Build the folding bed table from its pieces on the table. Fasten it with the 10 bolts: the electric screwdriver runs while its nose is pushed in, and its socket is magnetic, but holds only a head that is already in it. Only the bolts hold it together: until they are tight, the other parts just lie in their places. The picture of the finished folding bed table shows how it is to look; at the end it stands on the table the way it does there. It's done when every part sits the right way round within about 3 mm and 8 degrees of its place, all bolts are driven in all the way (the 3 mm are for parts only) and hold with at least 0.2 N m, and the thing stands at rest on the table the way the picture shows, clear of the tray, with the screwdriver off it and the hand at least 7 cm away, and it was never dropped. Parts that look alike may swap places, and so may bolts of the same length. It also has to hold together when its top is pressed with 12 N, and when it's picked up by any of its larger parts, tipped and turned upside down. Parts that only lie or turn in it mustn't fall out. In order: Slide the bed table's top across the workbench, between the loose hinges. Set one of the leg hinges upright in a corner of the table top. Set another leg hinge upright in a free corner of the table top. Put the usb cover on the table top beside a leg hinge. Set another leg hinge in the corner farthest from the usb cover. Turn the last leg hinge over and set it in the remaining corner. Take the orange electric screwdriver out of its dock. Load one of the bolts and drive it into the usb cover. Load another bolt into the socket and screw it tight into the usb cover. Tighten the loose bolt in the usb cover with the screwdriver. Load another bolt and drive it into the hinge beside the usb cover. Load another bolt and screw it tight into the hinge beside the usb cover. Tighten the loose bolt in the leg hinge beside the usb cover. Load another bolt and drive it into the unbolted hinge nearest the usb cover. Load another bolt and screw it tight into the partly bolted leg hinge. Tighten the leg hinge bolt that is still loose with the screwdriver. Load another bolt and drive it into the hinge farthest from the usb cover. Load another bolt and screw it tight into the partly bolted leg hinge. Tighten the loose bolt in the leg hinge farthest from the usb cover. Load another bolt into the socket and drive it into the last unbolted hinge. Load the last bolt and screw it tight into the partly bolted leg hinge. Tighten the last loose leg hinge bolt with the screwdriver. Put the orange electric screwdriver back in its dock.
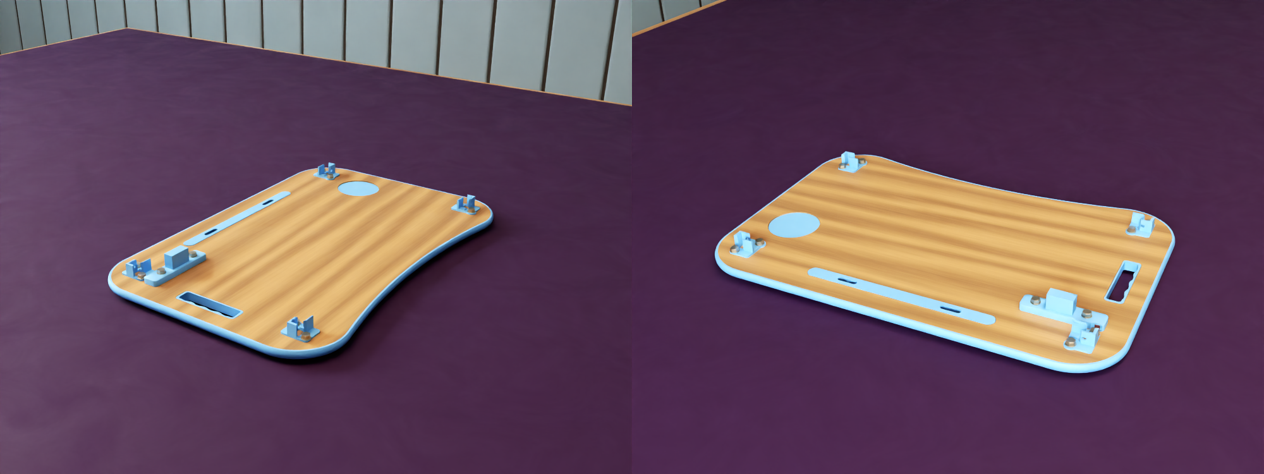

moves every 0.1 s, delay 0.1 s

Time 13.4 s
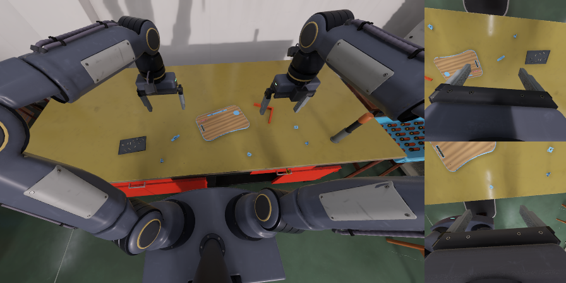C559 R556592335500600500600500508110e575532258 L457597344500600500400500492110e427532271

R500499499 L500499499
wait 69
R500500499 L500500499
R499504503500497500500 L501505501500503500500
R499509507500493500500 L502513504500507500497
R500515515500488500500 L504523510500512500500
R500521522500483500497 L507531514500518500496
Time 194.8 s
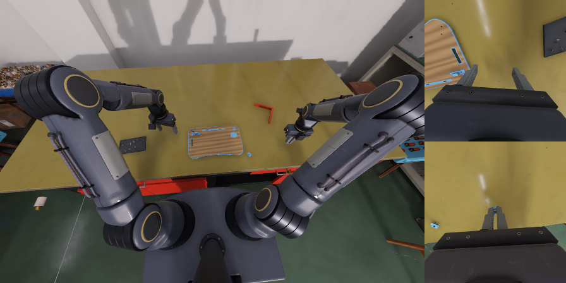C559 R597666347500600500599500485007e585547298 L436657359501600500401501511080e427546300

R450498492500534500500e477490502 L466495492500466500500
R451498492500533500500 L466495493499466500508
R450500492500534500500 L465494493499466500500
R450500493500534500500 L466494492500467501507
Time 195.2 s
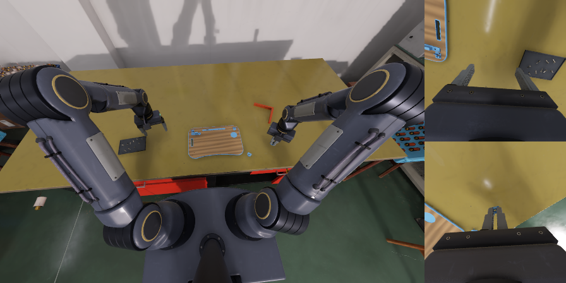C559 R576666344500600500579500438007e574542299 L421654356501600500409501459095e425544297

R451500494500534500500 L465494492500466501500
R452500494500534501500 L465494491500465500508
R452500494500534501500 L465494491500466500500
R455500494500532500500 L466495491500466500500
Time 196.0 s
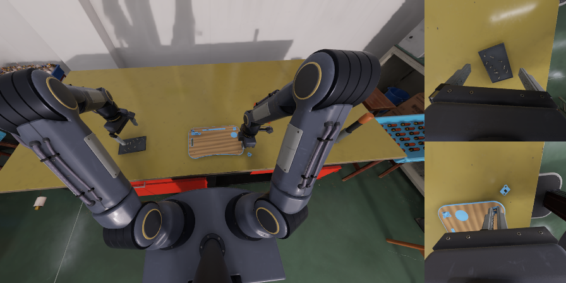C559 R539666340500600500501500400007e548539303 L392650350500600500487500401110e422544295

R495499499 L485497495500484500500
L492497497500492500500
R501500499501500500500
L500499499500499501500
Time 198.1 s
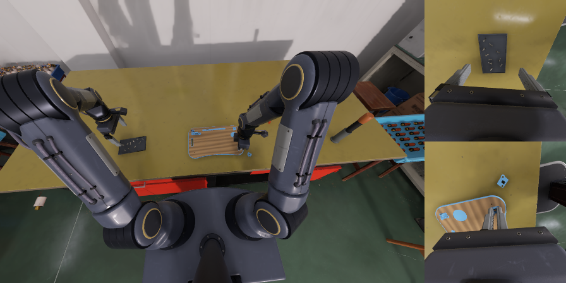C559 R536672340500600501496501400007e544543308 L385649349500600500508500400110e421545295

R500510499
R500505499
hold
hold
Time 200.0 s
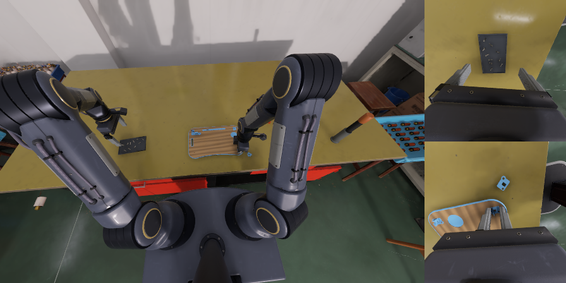C559 R537675340500600501496501400019e544544310 L385649349500600500508500400110e421545295

R501499499
hold
R501498499
R500496499
R500491499
R500485499
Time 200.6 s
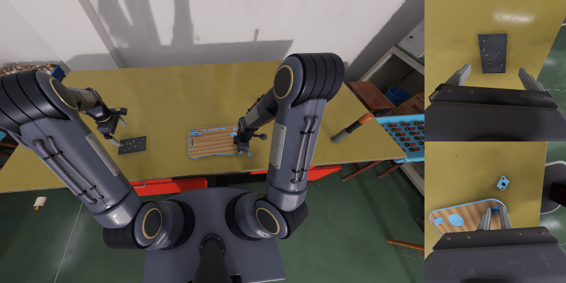C559 R537673340500600501496501400019e544543308 L385649349500600500508500400110e421545295

R501482499
R501480500
R501482500
R501486500
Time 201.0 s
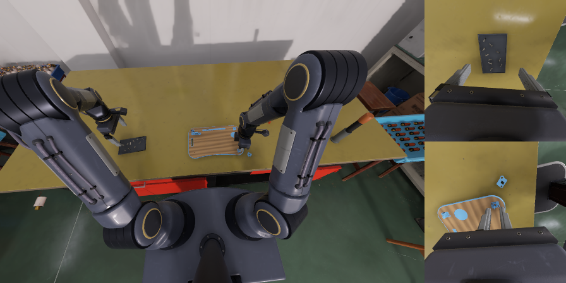C559 R537665340500600501496501400019e546538302 L385649349500600500508500400110e421545295

R501491499
hold
R500499499
hold
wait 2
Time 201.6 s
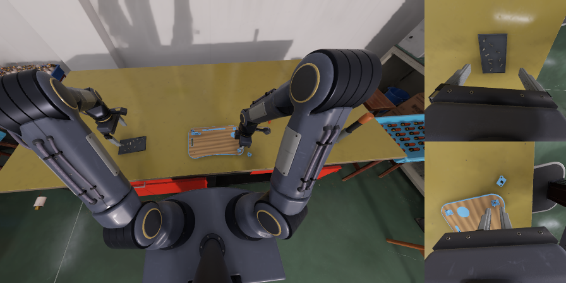C559 R537663340500600501496501400019e547537300 L385649349500600500508500400110e421545295

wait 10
R501499500500500500527
R501504500
R500512500500499500500
R500519499
R500524498500499500500
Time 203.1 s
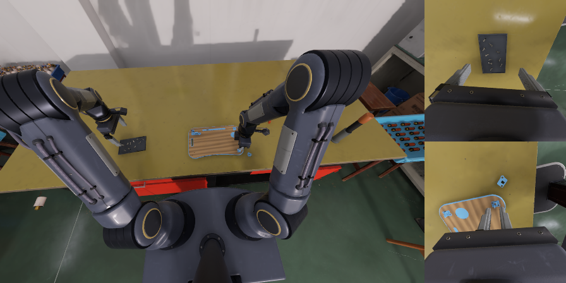C559 R537668340500600500497500400033e545540304 L385649349500600500508500400110e421545295

R499522498
R500514499
R500506499
hold
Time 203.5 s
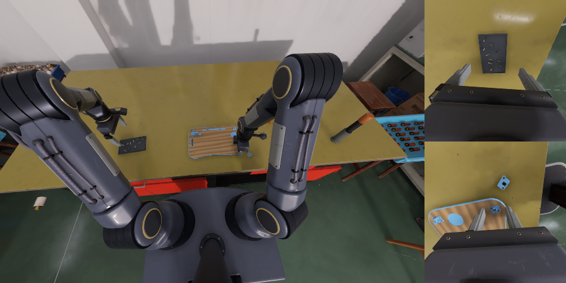C559 R536675340500600500497500400046e543544310 L385649349500600500508500400110e421545295

hold
R501499499500499500461
hold
hold
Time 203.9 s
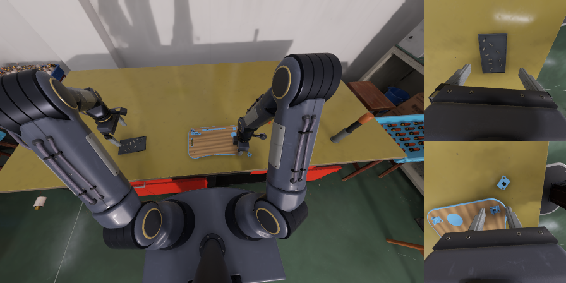C559 R536675340500600500498500400046e543544310 L385649349500600500508500400110e421545295

hold
hold
hold
hold
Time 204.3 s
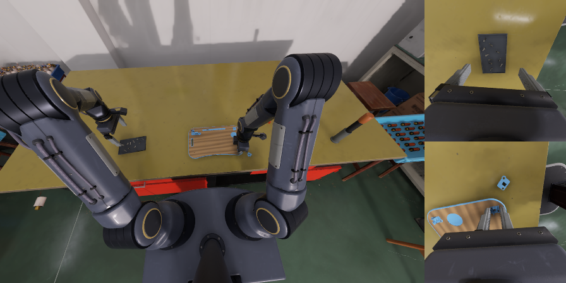C559 R536675340500600500498500400008e543544310 L385649349500600500508500400110e421545295

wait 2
R501500500500500500497
hold
R500500499
R500500499
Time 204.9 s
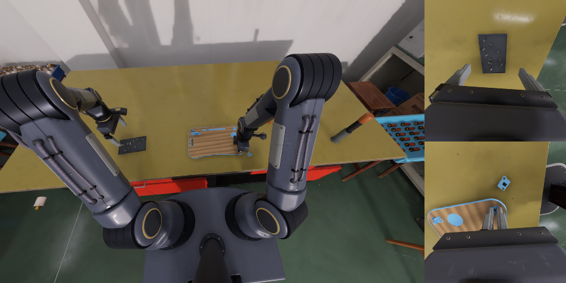C559 R537675340500600500498500400007e543544310 L385649349500600500508500400110e421545295

hold
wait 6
R500500499500501500500
R500499500500502500500
hold
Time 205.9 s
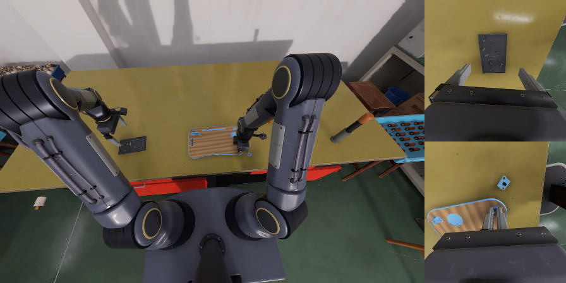C559 R536675340500600500497500400007e543544310 L385649349500600500508500400110e421545295

R500500500501501500500
hold
hold
hold
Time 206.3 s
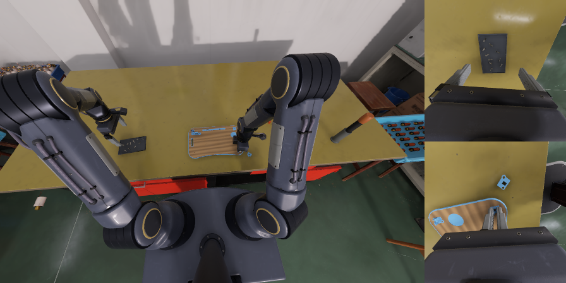C559 R536675340500600501496501400007e543544310 L385649349500600500508500400110e421545295

hold
hold
hold
R501500499
R502500499
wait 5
R501500499500500500512
hold
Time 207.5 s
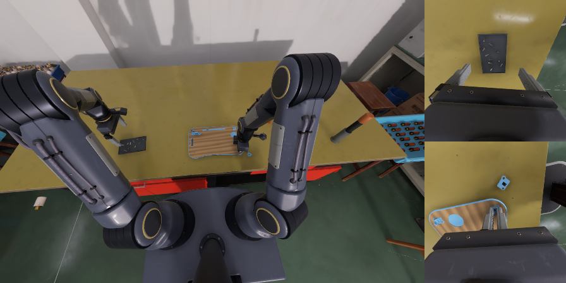C559 R537675340500600501496501400007e543544310 L385649349500600500508500400110e421545295

hold
hold
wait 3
R500499499
R500497499
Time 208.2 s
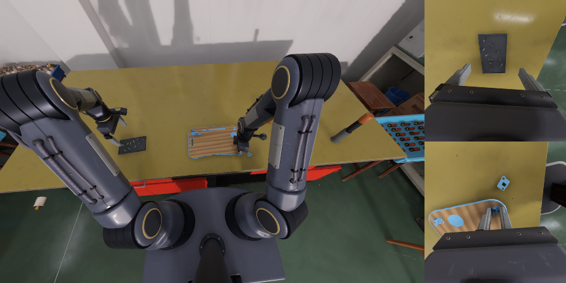C559 R537675340500600501496501400019e543544310 L385649349500600500508500400110e421545295

R500491499e507496495
R500485500
R501482500
R500481499
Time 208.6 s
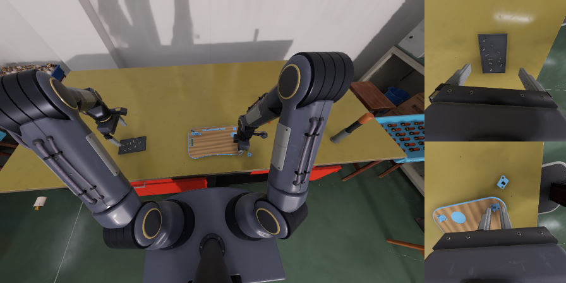C559 R537670340500600501496501400019e546541305 L385649349500600500508500400110e421545295

R500482499
R500486500
R500492500
hold
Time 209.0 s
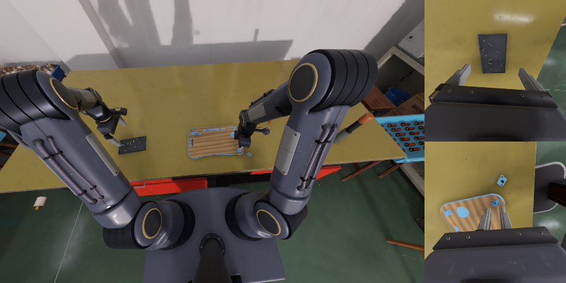C559 R536664340500600501496501400019e547538301 L385649349500600500508500400110e421545296

R501499499
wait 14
R500503499500500501527
R500511499
R501518498
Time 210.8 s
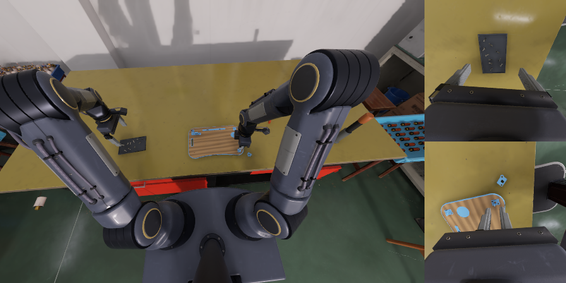C559 R536665340500600501496501400019e547539303 L385649349500600500508500400110e421545296

R501523498
R501522498500499500500
R501514499
R501507500
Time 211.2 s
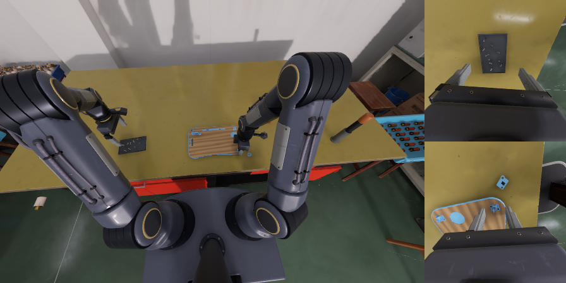C559 R537674339500600500497500400046e545544309 L385649349500600500508500400110e421545295

hold
hold
R500499499500500500461
hold
hold
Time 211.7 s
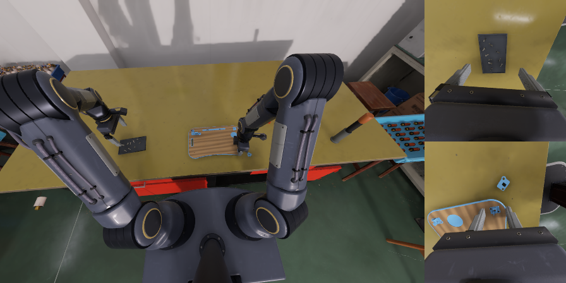C559 R537676340500600500497500400046e544544310 L385649349500600500508500400110e421545295

hold
hold
hold
hold
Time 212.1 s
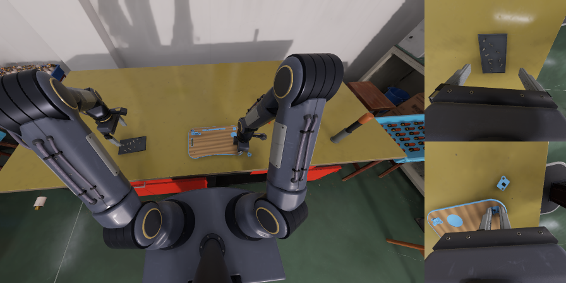C559 R537676340500600500497500400008e544544310 L385649349500600500508500400110e421545295

hold
hold
R501499499500500500497
hold
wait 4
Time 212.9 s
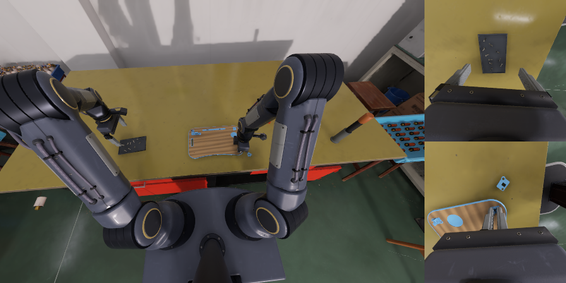C559 R537675340500600500497500400007e544544310 L385649349500600500508500400110e421545295

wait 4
R500500500
R500500500501501500500
R500499500
R500499500
R500500500
hold
hold
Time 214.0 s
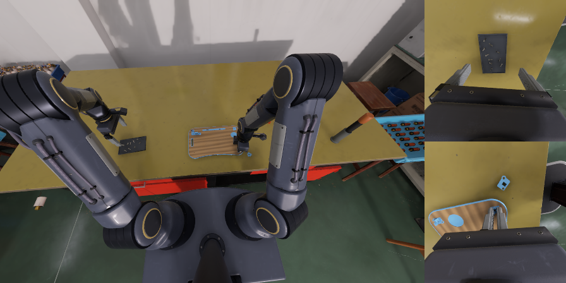C559 R537676340500600501496501400007e544544310 L385649349500600500508500400110e421545295

hold
hold
hold
hold
R500500499
R500501499
hold
hold
hold
hold
hold
hold
R501500499
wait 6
R501500499500500500512
hold
hold
hold
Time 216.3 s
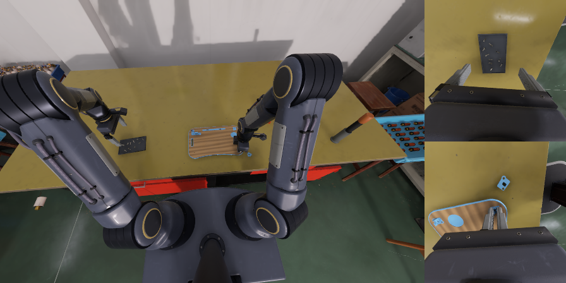C559 R537676340500600501496501400009e544544310 L385649349500600500508500400110e421545295

hold
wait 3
R500499499
R500497499
R500493499
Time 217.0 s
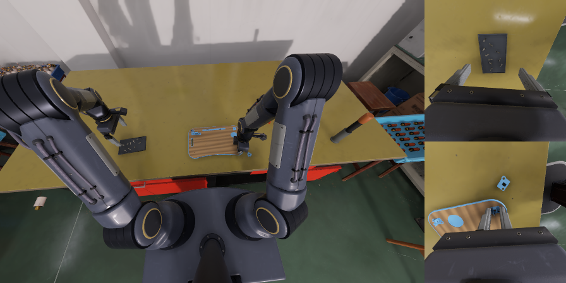C559 R537675340500600501496501400019e544544310 L385649349500600500508500400110e421545295

R500487499
R500483499
R500481499
R501482499
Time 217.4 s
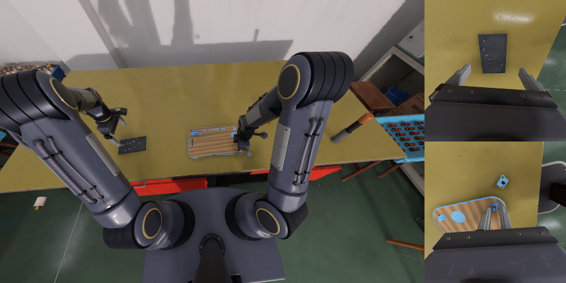C559 R536670340500600501496501400019e546540304 L385649349500600500508500400110e421545295

R501485499
R501489499
R501494499
hold
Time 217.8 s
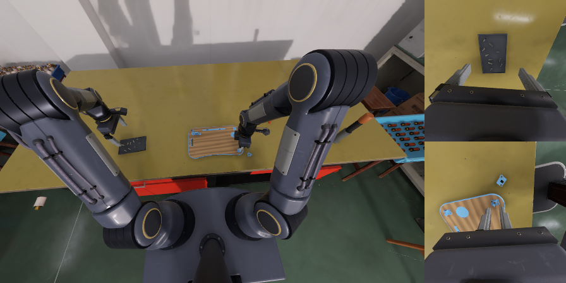C559 R537664340500600501496501400019e547538300 L385649349500600500508500400110e421545296

hold
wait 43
R501500499500501500540
R504500497500500500540
R509501495500500500540
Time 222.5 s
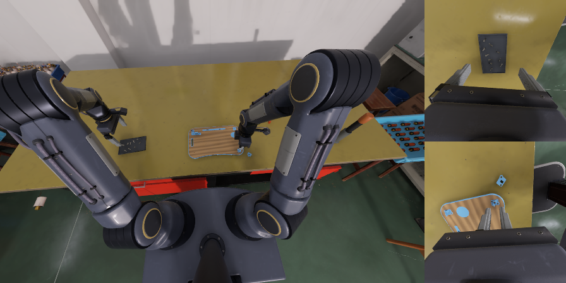C559 R537664339500600501495501400019e547538300 L385649349500600500508500400110e421545295

R516502492500500500540
R522503489500500500540
R523503489500500500540
R523504488
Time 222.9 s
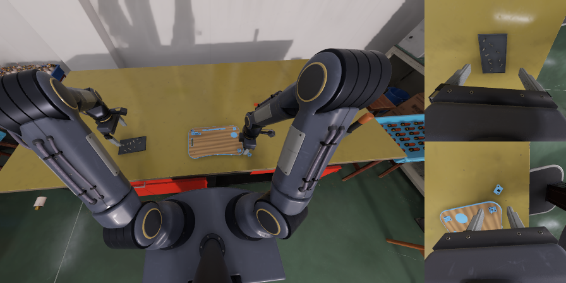C559 R544665336500600501496501400059e552537299 L385649349500600500508500400110e421545295

R519504490
R513502493
R506501496
hold
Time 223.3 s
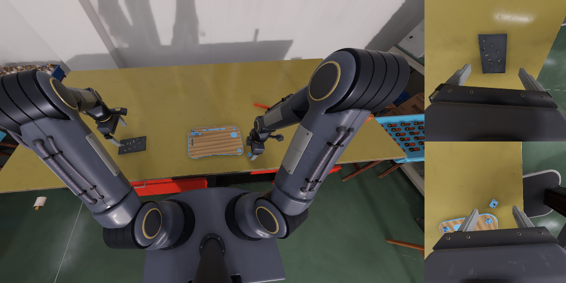C559 R551666333500600500496500400085e555537298 L385649349500600500508500400110e421545296

hold
hold
hold
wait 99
R501500499500501502479
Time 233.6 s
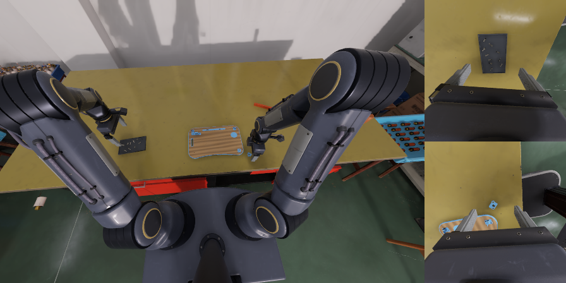C559 R551667332500600500496500400085e555537298 L385649349500600500508500400110e421545296

R501501498500504506500
R500503498501507513469
R500504497503512520500e543507496
R501504496504515524480e548510493
